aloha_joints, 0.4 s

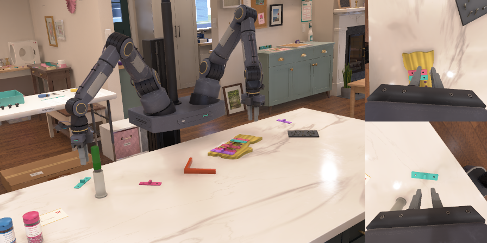R joints 34 39 -44 85 26 48 47, 273 -632 860, 0 1 -100, -78 62 0, 24. L joints -2 31 -3 123 -37 32 -46, 375 205 876, 0 -1 -100, 98 20 -1, 24. Torso joints 540. Base. Camera 1759 -1111 1434, -80 52 -28, 56 83 -7
[-0.033, 0.542, -0.047, 2.139, -0.643, 0.555, -0.810, 0.22, 0.602, 0.688, -0.772, 1.482, 0.450, 0.830, 0.813, 0.22, 0.540, 0.000, 0.000, 0.000]

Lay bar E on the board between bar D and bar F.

[0.258, 0.423, -0.063, 2.188, -0.666, 0.512, -1.152, 0.22, 0.678, 0.774, -0.768, 1.433, 0.538, 0.805, 0.924, 0.22, 0.540, 0.000, 0.000, 0.000]
